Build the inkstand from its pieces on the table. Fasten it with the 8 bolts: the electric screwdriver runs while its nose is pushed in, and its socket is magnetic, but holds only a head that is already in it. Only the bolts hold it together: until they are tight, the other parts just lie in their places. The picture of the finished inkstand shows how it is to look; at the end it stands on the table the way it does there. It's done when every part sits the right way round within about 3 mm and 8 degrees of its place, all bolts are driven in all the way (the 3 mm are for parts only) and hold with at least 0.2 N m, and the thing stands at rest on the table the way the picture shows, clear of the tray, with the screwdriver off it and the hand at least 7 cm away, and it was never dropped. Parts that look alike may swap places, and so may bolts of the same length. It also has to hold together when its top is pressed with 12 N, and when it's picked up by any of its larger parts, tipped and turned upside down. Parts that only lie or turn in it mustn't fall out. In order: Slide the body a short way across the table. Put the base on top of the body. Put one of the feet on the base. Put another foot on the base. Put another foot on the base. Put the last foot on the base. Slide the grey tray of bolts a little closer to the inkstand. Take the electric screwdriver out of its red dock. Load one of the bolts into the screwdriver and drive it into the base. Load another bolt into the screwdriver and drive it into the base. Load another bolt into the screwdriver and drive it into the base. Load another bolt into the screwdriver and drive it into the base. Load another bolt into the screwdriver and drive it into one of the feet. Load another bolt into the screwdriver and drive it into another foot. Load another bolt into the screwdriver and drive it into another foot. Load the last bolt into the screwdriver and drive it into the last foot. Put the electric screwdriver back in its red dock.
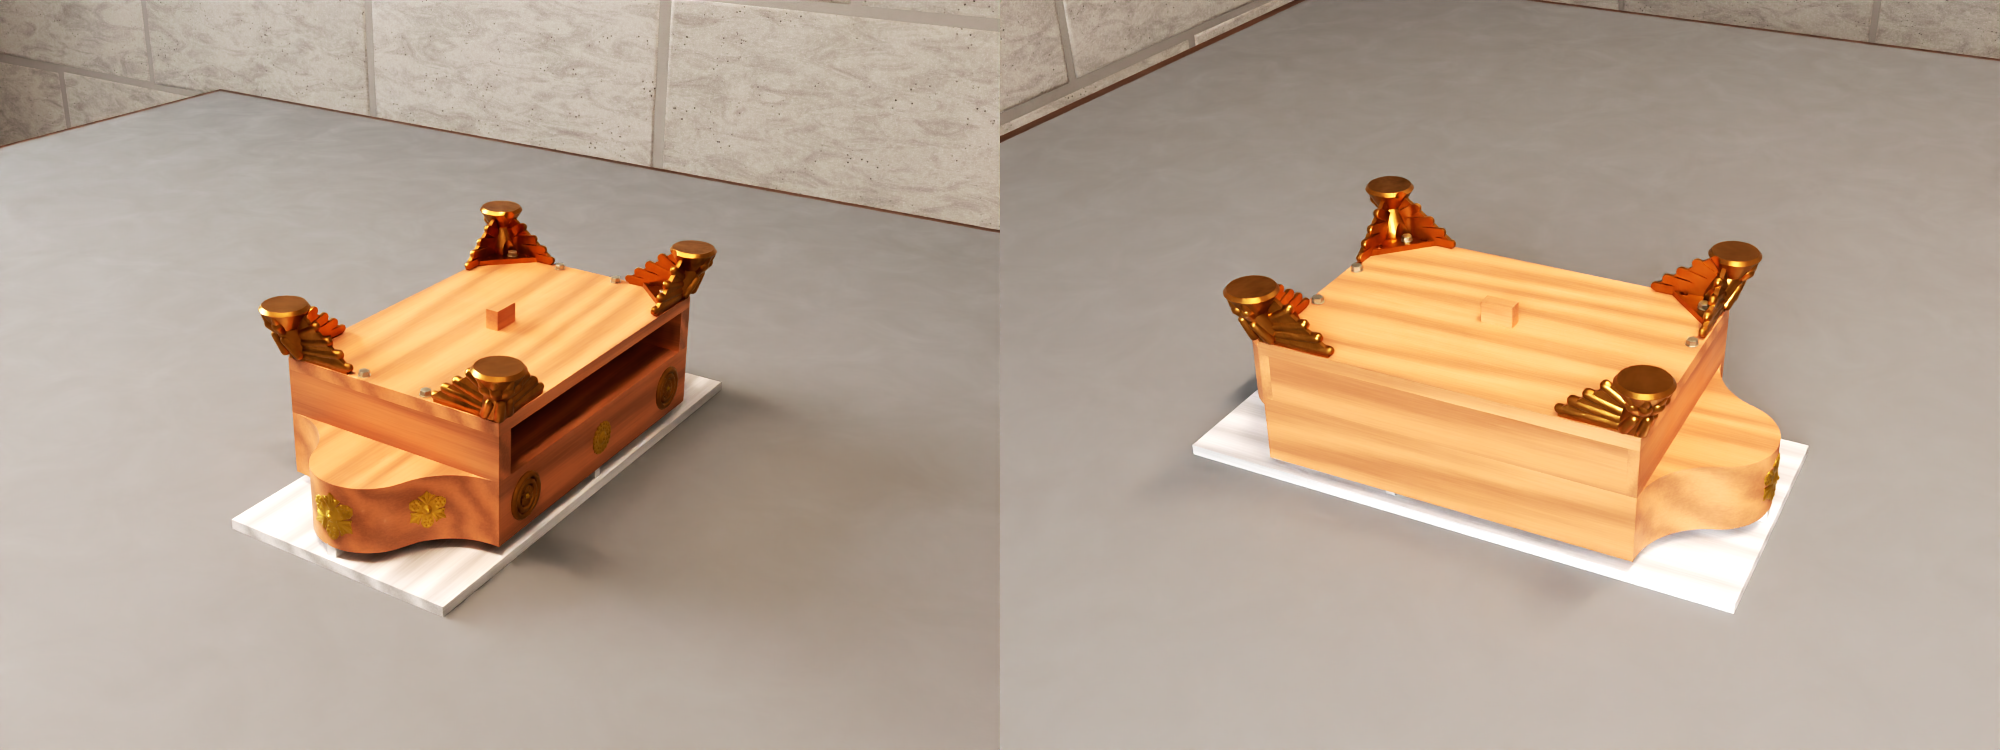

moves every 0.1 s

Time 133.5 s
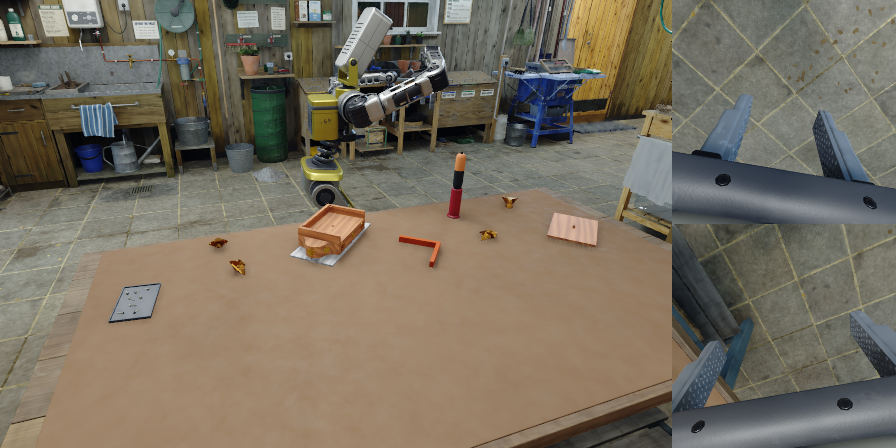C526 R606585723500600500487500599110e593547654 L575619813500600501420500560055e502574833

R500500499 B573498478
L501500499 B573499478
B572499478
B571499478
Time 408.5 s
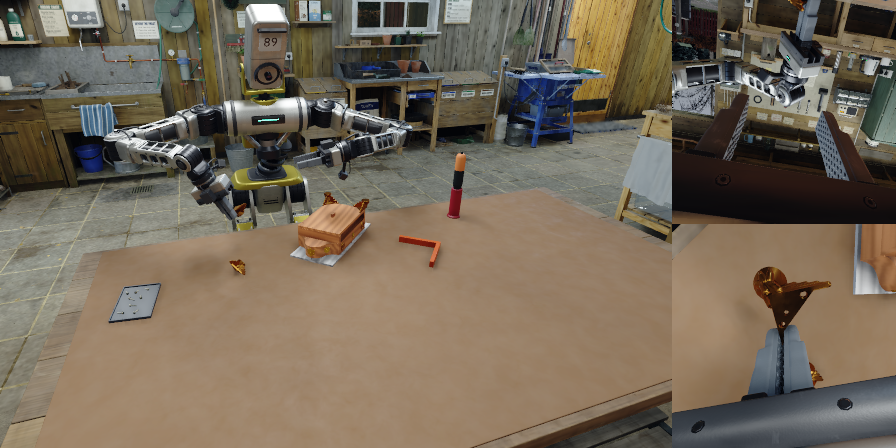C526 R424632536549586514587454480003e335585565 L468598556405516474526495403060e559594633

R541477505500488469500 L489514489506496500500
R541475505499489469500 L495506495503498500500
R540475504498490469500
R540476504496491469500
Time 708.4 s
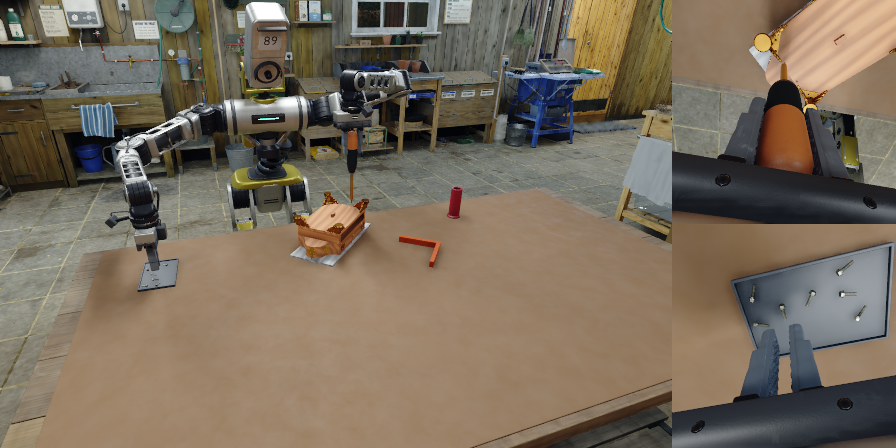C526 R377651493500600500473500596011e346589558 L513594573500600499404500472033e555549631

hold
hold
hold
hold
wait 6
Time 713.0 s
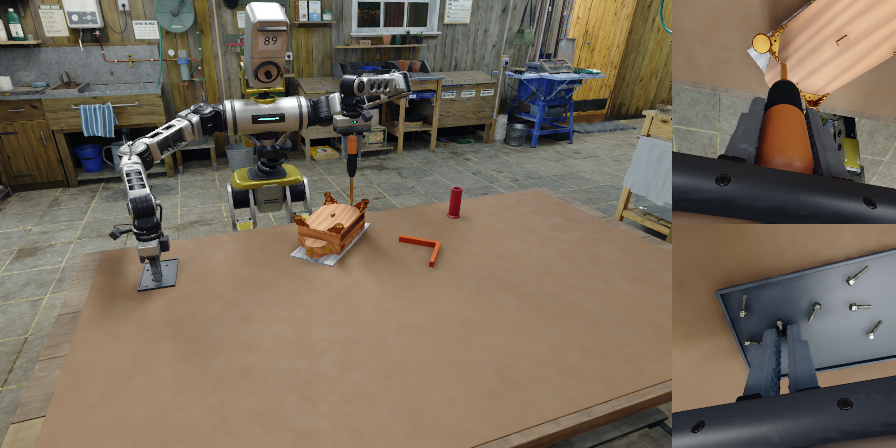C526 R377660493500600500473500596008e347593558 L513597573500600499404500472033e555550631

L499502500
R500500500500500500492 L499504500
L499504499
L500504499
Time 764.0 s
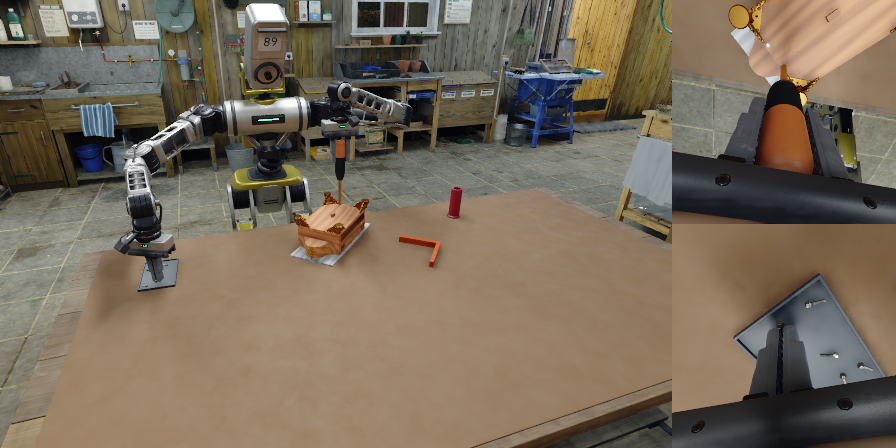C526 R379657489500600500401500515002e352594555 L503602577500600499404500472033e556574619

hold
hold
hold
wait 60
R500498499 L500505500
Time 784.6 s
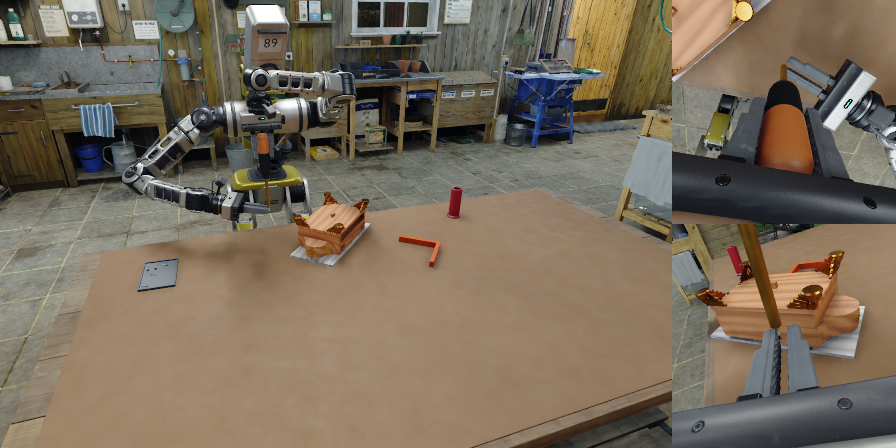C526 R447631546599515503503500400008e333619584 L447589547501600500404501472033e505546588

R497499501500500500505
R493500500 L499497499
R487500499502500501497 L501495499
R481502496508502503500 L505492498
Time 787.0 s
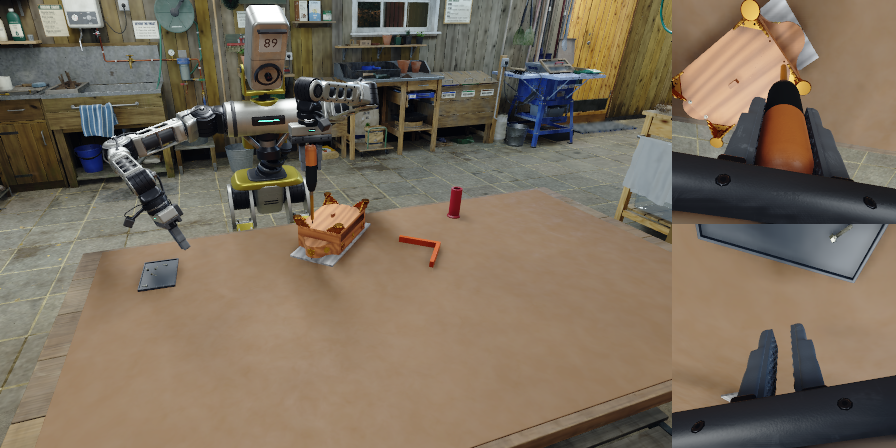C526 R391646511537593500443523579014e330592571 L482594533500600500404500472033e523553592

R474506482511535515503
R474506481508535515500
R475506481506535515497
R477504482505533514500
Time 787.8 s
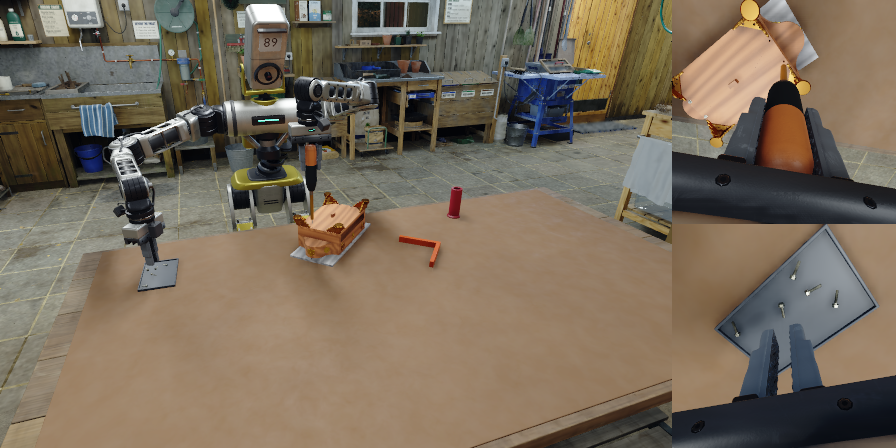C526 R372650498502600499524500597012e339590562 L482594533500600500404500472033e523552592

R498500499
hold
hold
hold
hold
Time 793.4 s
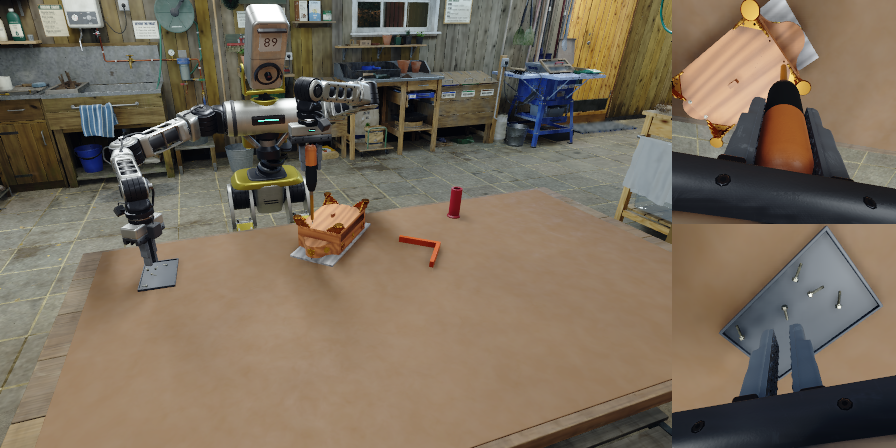C526 R372650498501600500525500597012e339590562 L482594533500600500404500472033e523553592

hold
hold
hold
hold
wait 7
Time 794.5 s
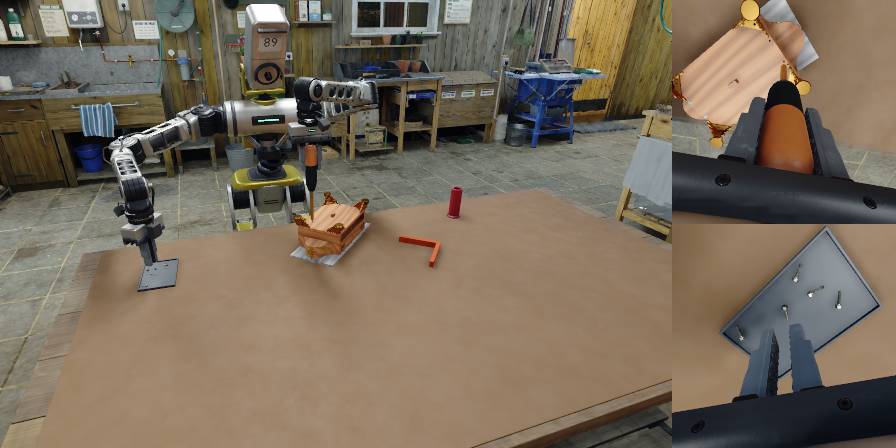C526 R372650498501600500525500597012e339590562 L482594533500600500404500472033e523553592

hold
hold
hold
hold
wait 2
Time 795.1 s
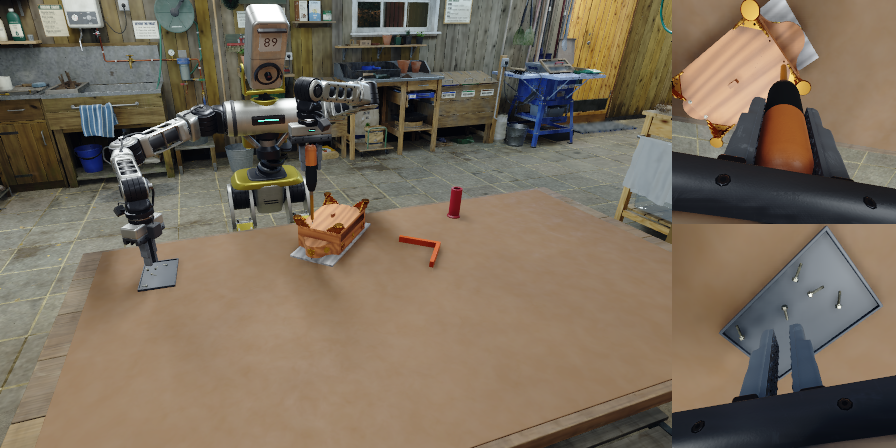C526 R372650498501600500525500597012e339590562 L482594533500600500404500472033e523553592

hold
hold
hold
hold
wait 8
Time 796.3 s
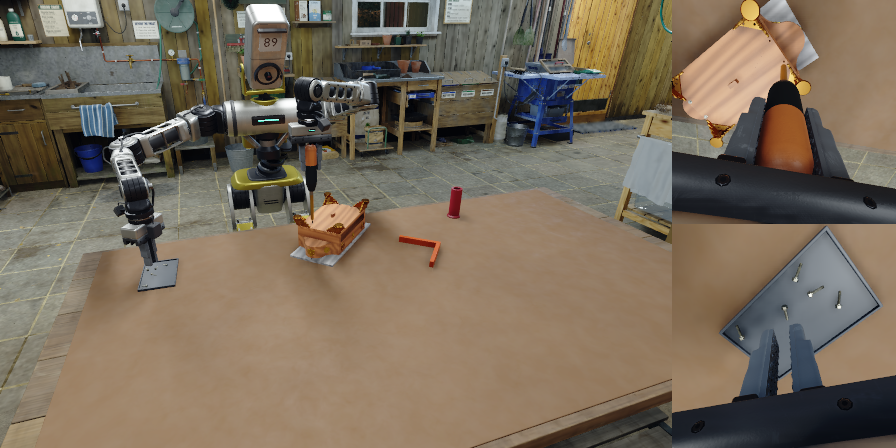C526 R372650498501600500525500597012e339590562 L482594533500600500404500472033e523553592

hold
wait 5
R500502500
R500505501 L500501499
R501508502500500501503 L500503499
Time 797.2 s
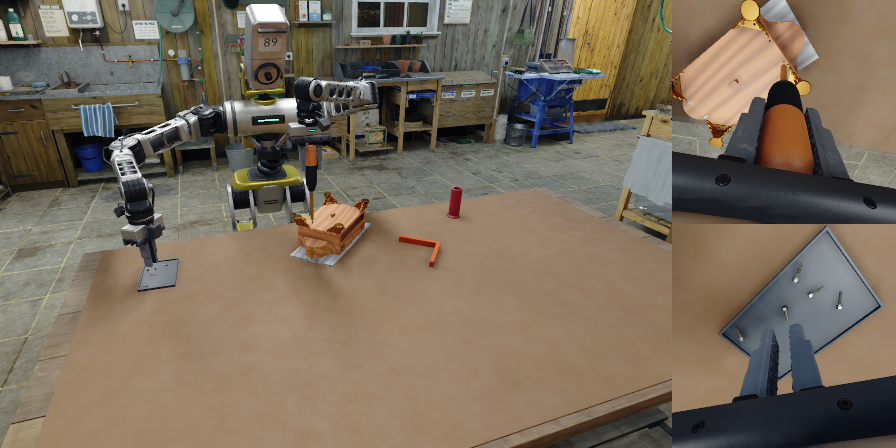C526 R372651498501600499525500597012e339590562 L482595533500600500404500471033e523553591

R501511502 L500505499
R501514501500500500494 L501504499
R500516500 L502504500
R500515500 L501503500
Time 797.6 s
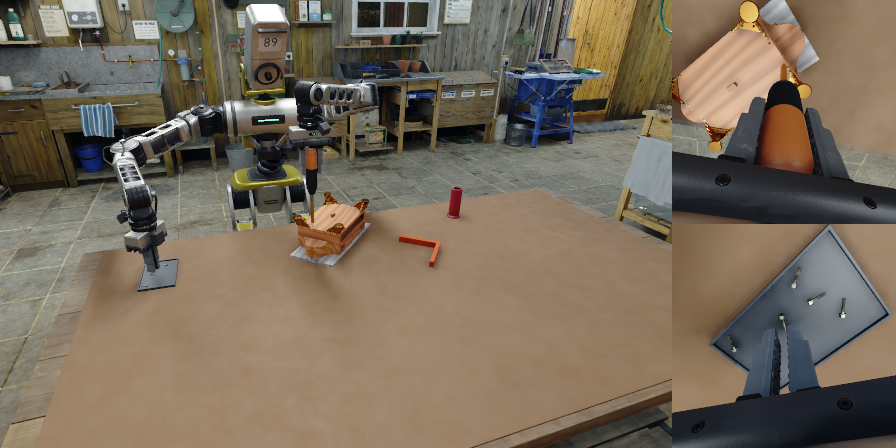C526 R372657498500600500525500597008e340592562 L483597533500600500404500472033e524554591

R500512500 L500503500
R499508500
L499503500
R500502500 L499504500
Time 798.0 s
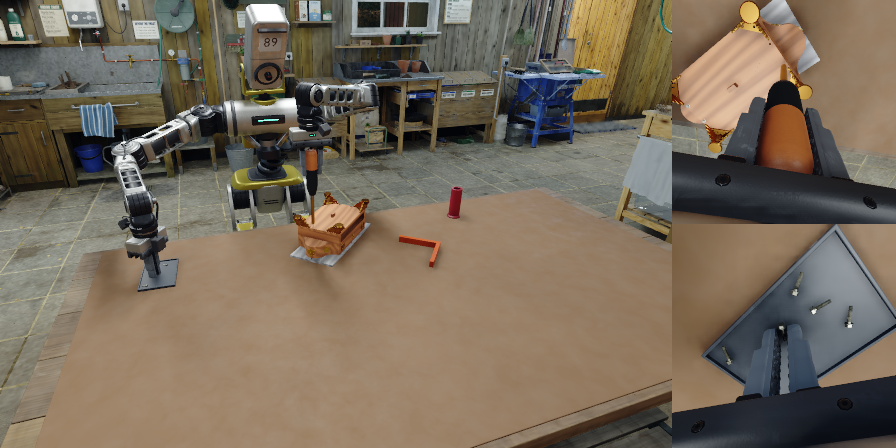C526 R372660498500600500525500597008e340594562 L483598533500600500404500471033e524554591

L499504499
R500500500500500500492 L499504499
R500500500
L500504499
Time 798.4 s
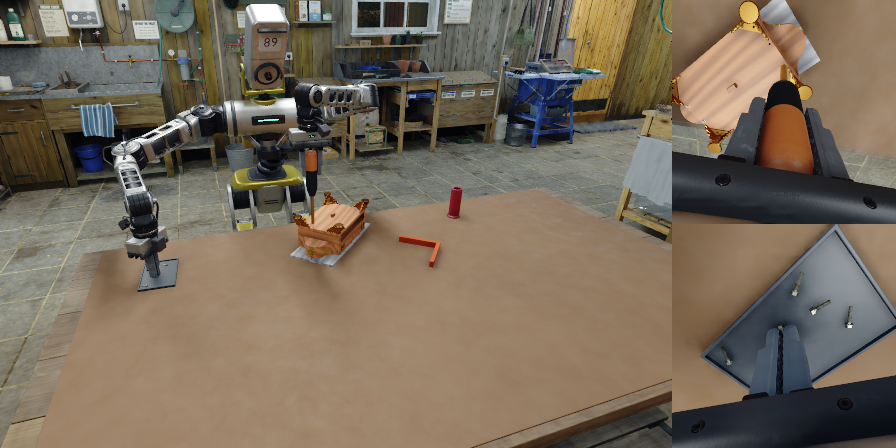C526 R372660498500600499525500597002e340594562 L483598533500600500404500472033e523554591

L501504500
L501500502
hold
L499498501
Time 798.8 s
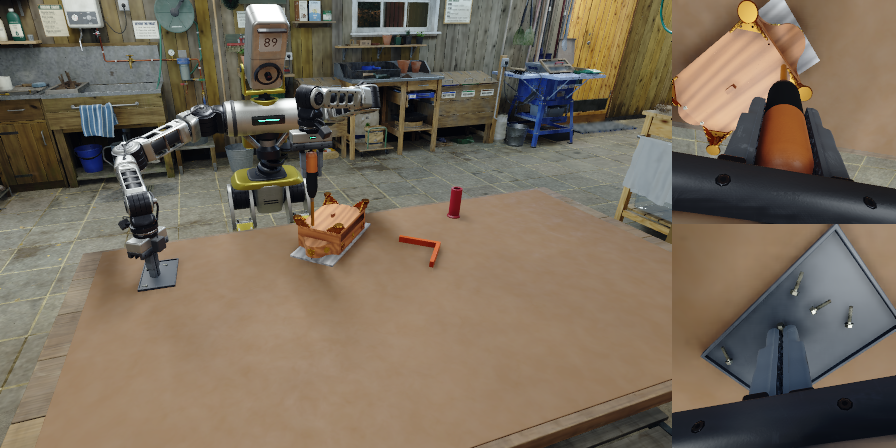C526 R372660498500600500525500597002e340594562 L483599533499600499404499471033e525555591

R500499501
R500497501 L500499500
R500494500 L500498500
R500493500
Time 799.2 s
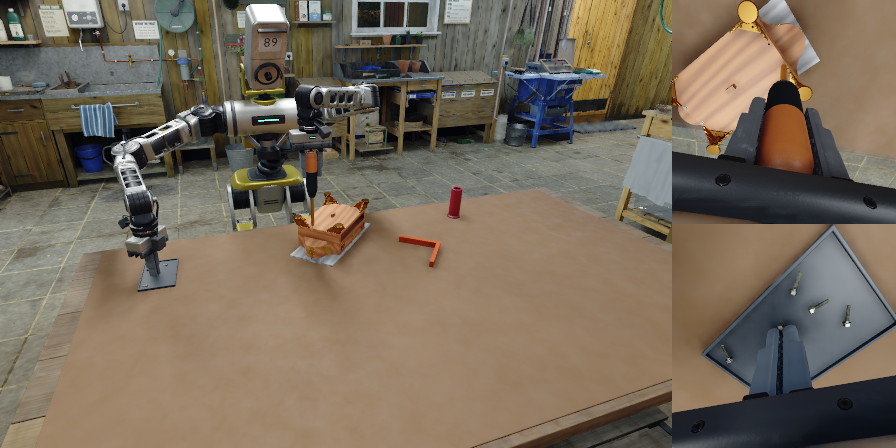C526 R372659499500600500525500597002e340593562 L483599533500600500404499471033e524555591

R499495500
R499497500
hold
L500499500
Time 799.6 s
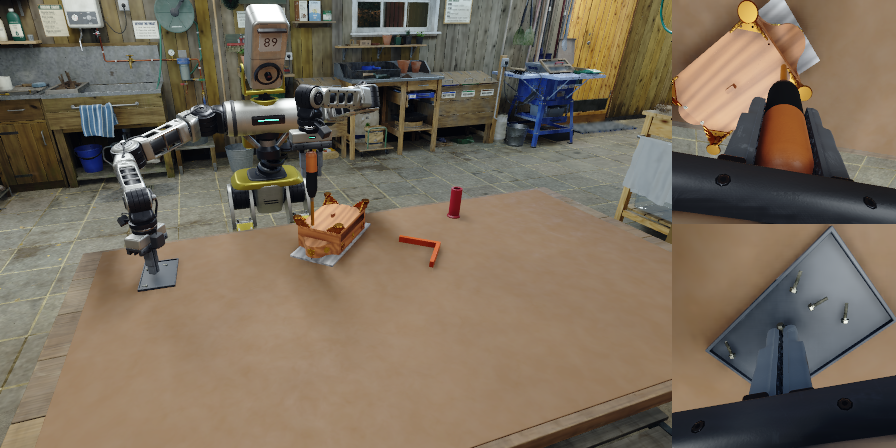C526 R372658498500600500525500597002e339593562 L483599533500600500404500472033e524555591

hold
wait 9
L500501500
L500503500
L500505500
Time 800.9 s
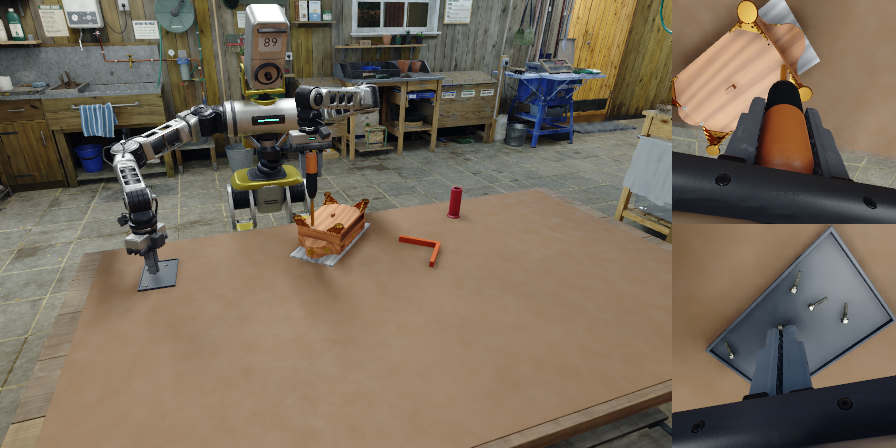C526 R372658498500600500525500597002e339593562 L483600533500600500404500472033e524555591

L500507500
L500507500
hold
L500506500
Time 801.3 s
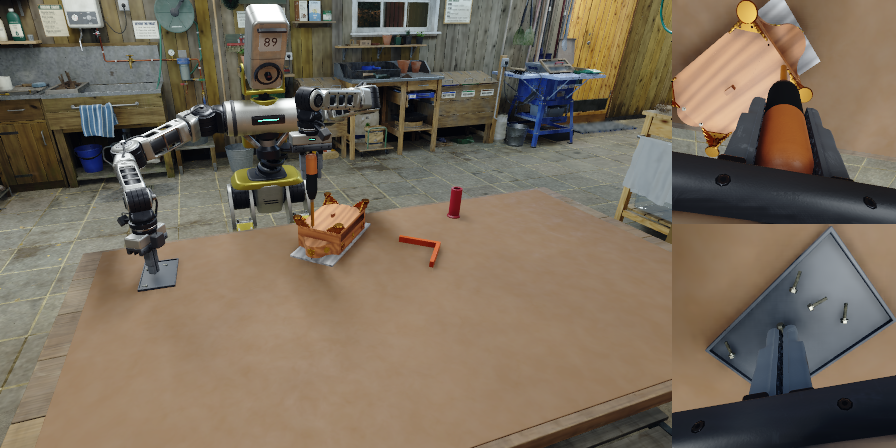C526 R372658499500600499525501597002e339593562 L483600533500600500404500471033e524555591

hold
hold
L500506500
L500507500
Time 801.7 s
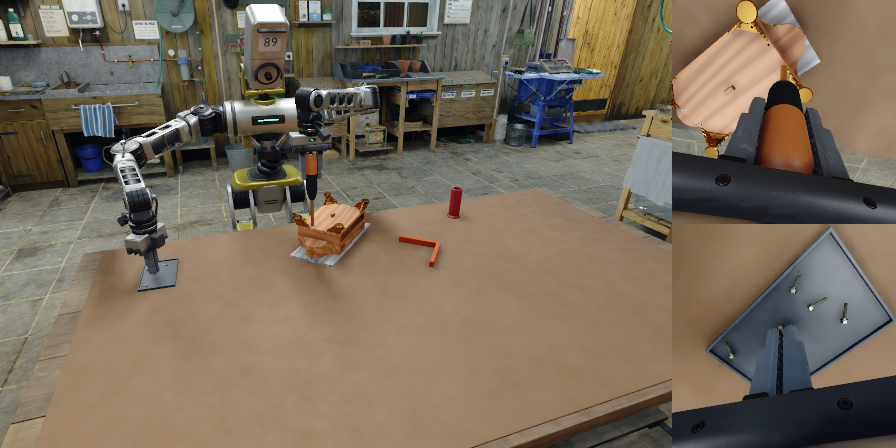C526 R372658499500600499525500597002e339593562 L483601533500600499404500471033e525556591

hold
hold
hold
L501507500
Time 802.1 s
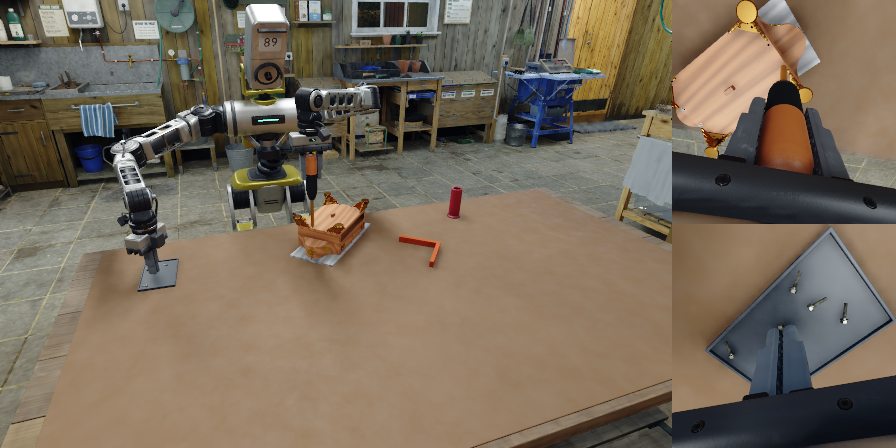C526 R372658499500600499525500597002e339593562 L482601533500600499404500471033e525556591

hold
hold
L500507500
hold
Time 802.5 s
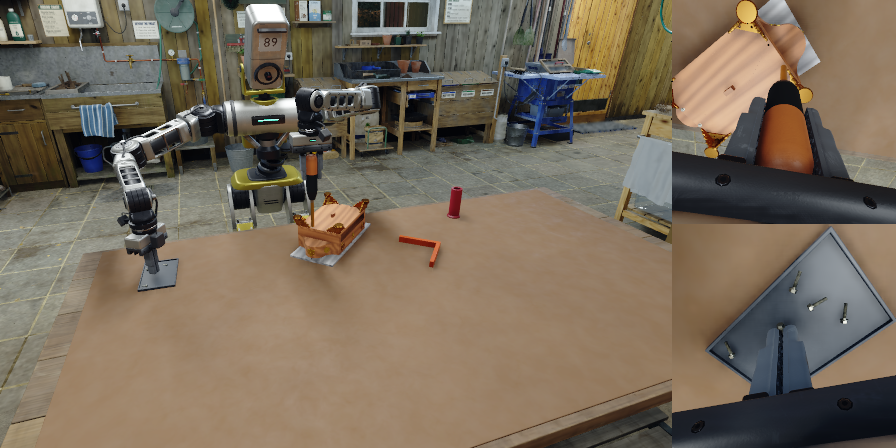C526 R372658499500600499525501597002e339593562 L483601533499600499404499471033e525556591

hold
L500507499
hold
L500508500
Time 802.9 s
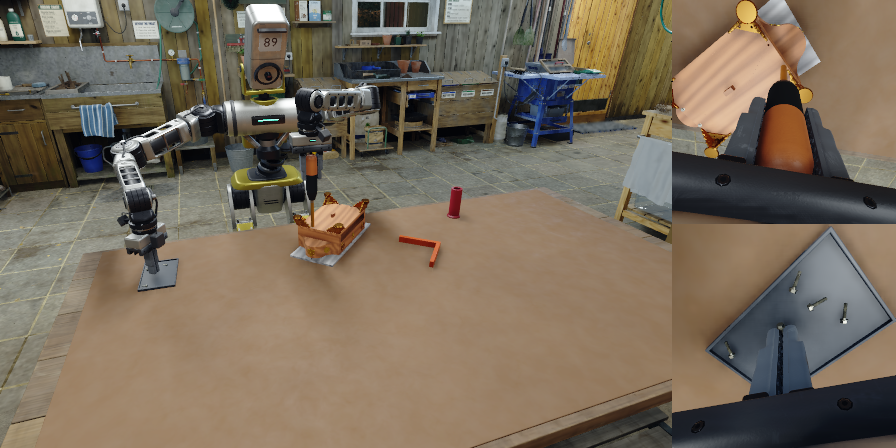C526 R372658499500600499525501597002e339593562 L483601533500600500404499471033e525556591

hold
hold
hold
hold
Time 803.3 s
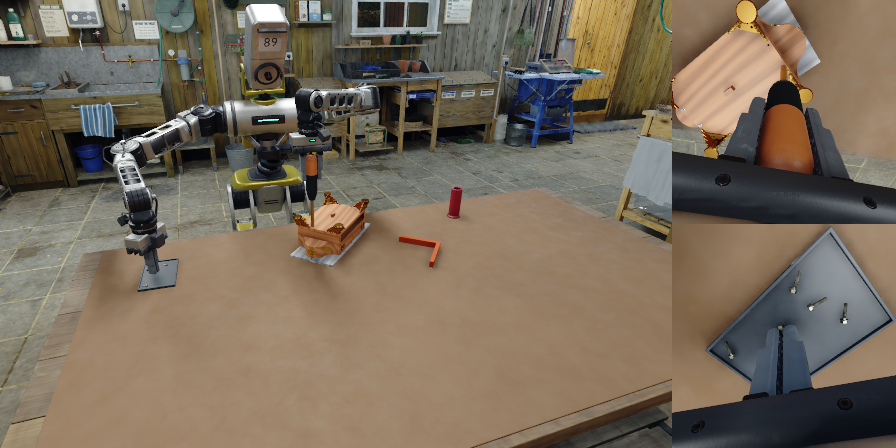C526 R372658499500600499525501597002e339593562 L483601533500600499404499471033e525556591

hold
hold
hold
hold
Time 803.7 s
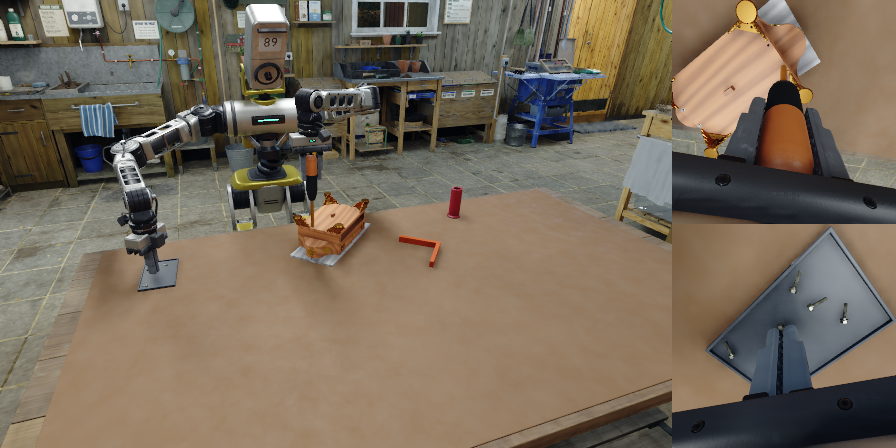C526 R372658499500600499525501597002e339593562 L483601533500600499404499471033e525556591

hold
hold
L500508500
hold
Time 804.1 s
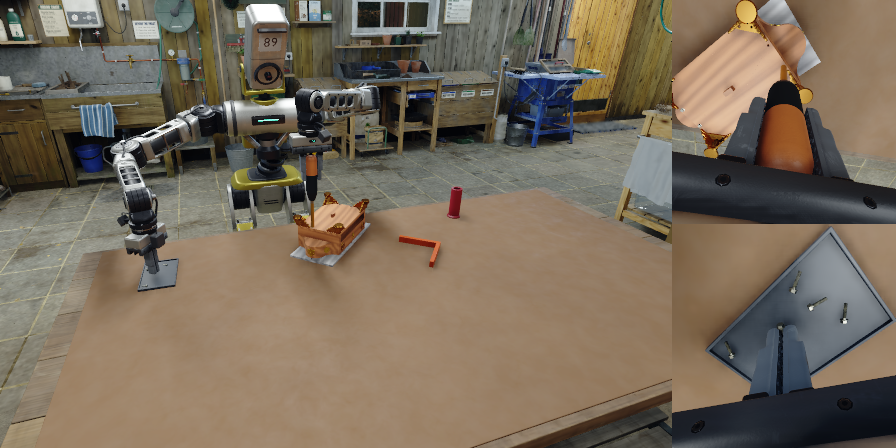C526 R372658499500600499525501597002e339593562 L483602533500600499404499471033e525556591

hold
hold
hold
hold
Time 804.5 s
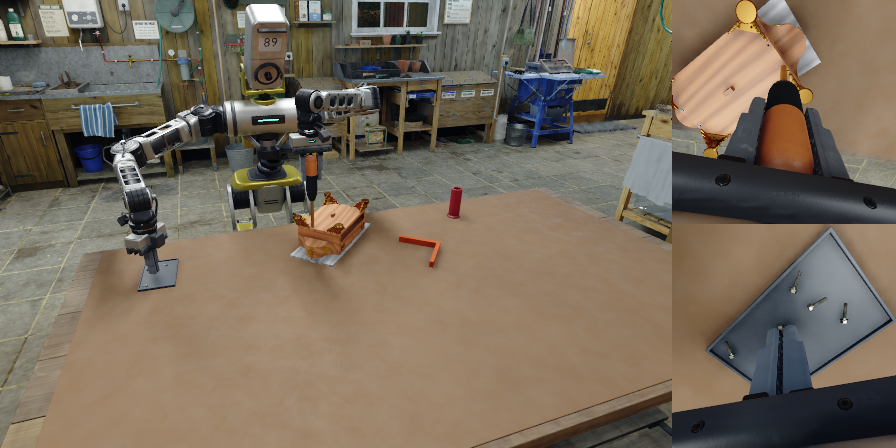C526 R372658499500600499525501597002e339593562 L483602533500600499404500471033e525556591

hold
hold
L500508500
hold
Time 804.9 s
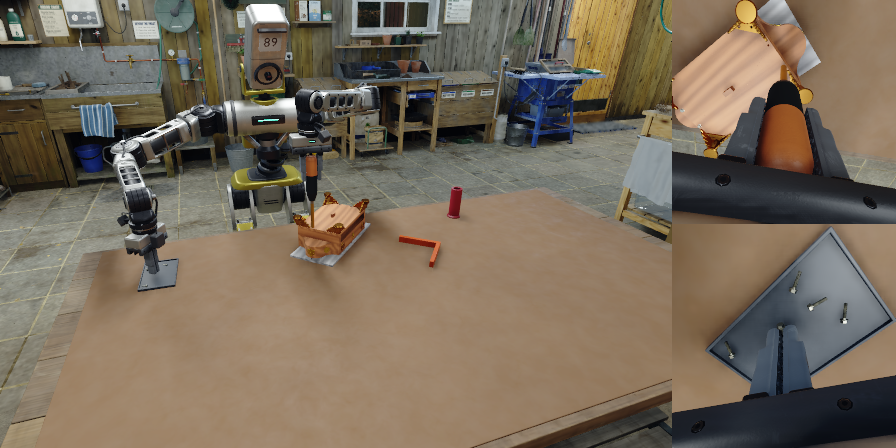C526 R372658499500600499525501597002e339593562 L482602533500600499404500471033e525556591

hold
hold
hold
hold
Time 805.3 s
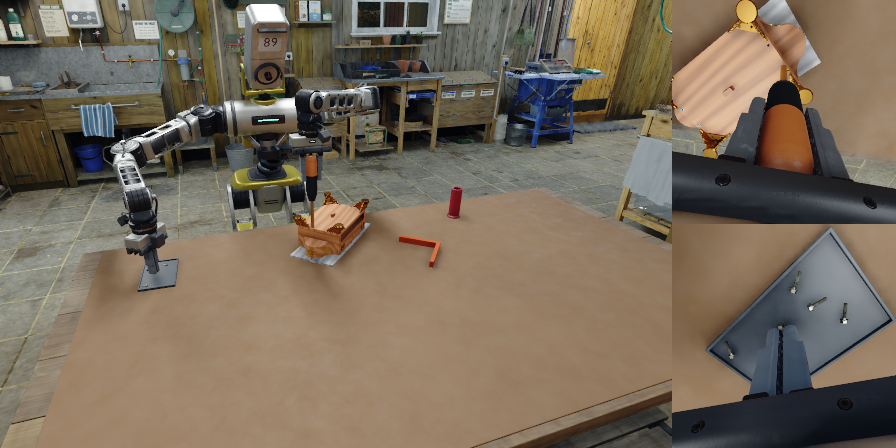C526 R372658499500600499525501597002e339593562 L482602533500600499405500470033e525556591

hold
hold
hold
hold
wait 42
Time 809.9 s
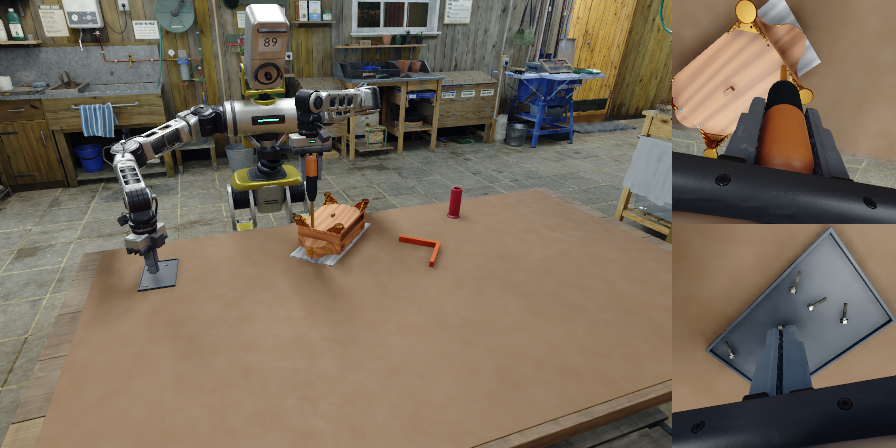C526 R372658499500600499525501597002e339593562 L482602533500600499404500471033e525556591

hold
hold
hold
hold
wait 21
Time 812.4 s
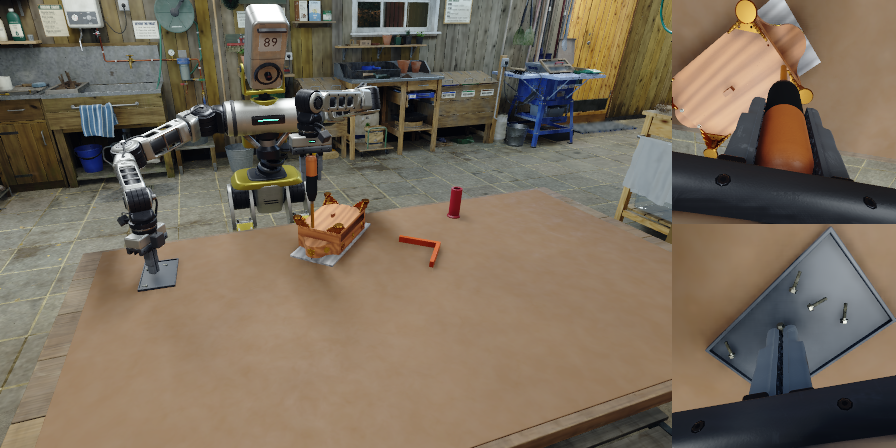C526 R372658499500600499525501597002e339593562 L482602533500600499404500471033e525556591

hold
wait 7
R501497499 L501506499
R501494499 L501504499
R502489500500498499500 L500497500
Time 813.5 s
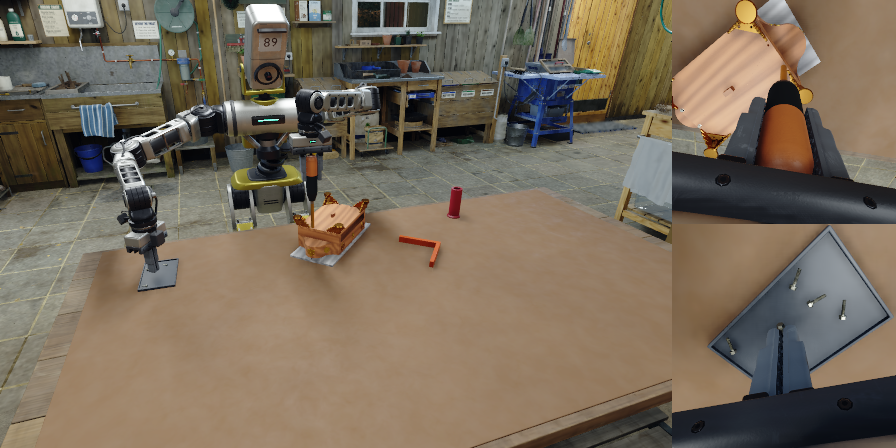C526 R372656498500600500525500597002e339592562 L483602533499600500404499471033e525556591

R504486502500495498500 L500489500
R509485506500489495500 L499478500
R514484510499483493500 L498464501
R518486514497476490500 L492464504
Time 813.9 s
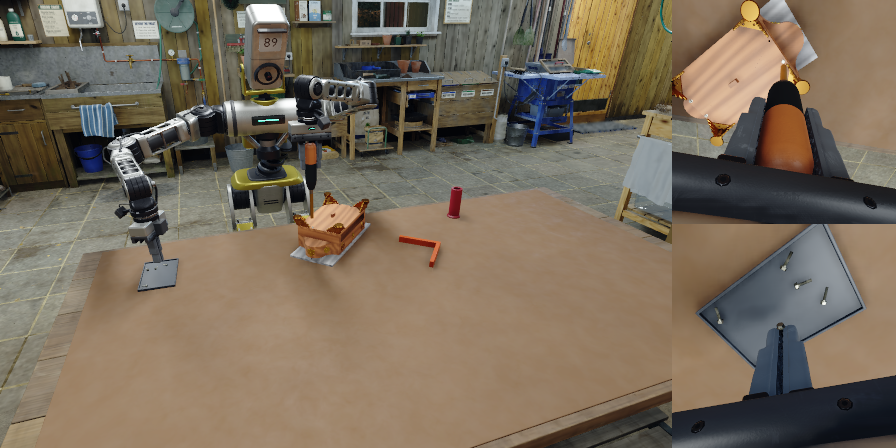C526 R377649501509600499505501600002e337591564 L482591533500600500404500471033e523552591

R522490516496470487500 L486471507
R524494516495466486500 L474481512
R526496516493465486500 L463491516
R527497517491465485500 L457497519
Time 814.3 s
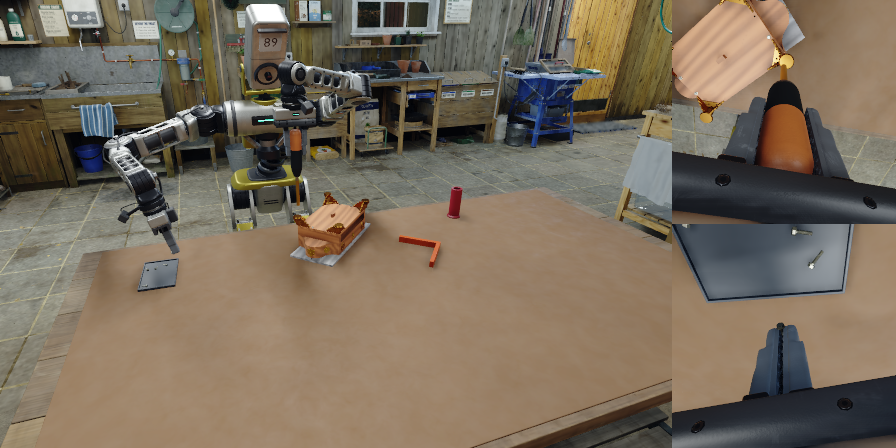C526 R388646509529596499458514590002e332591568 L469585539500600500404500471033e517547591

R527496518489466485500 L455498519
R527495518486466485500 L457499519
R526495518484467485500 L461500518
R525494518483468484500 L469501515500500500500
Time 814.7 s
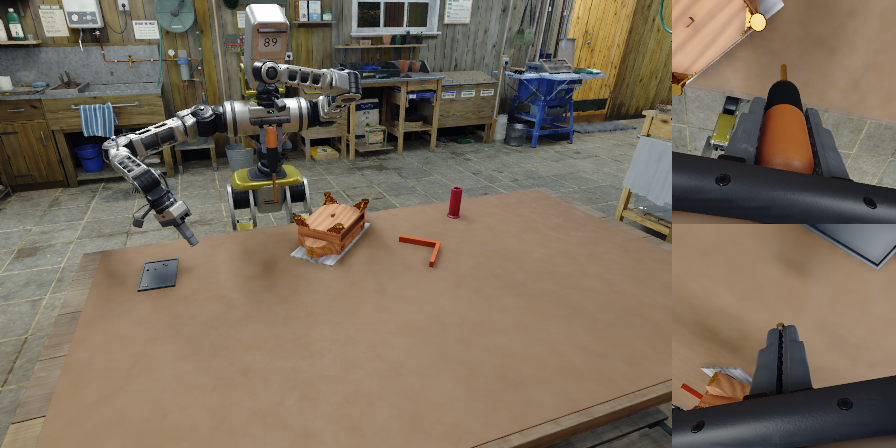C526 R399644516550587499427542554002e328592573 L452585547500600500404500472033e510545589

R525493519482469484500 L478501511
R526493518479470485500 L488500505
R526493518477471485500 L496499501
R526493518476473485500
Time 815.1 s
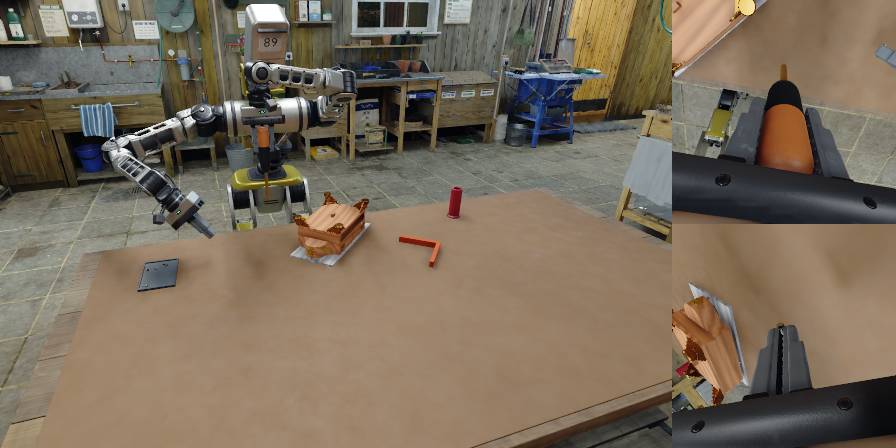C526 R410641524568573500427568502002e325594577 L447585549500600500404500471033e506544588

R526493518475474485500
R526493518473475484500
R525494518472477484500
R525494517470479484500
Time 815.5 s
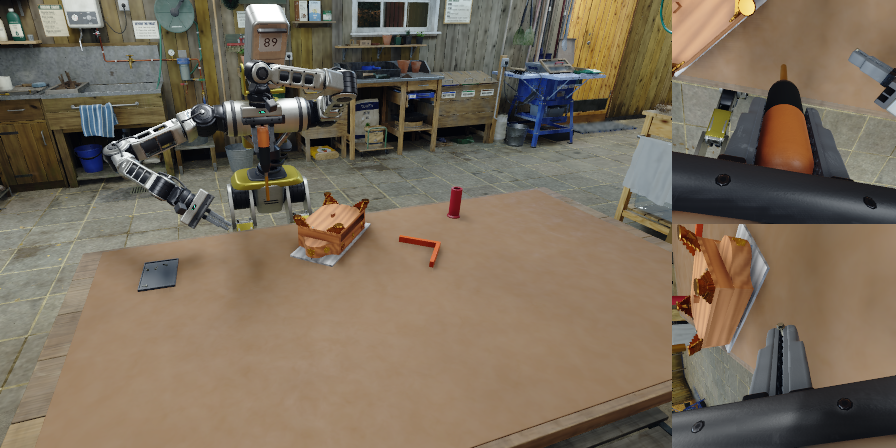C526 R421638532583556501452572450002e324598580 L447585548500600500404500472033e506545588

R525492517469480484500
R525492517468482485500e502513505
R525492518467484485500
R525493518467486484500
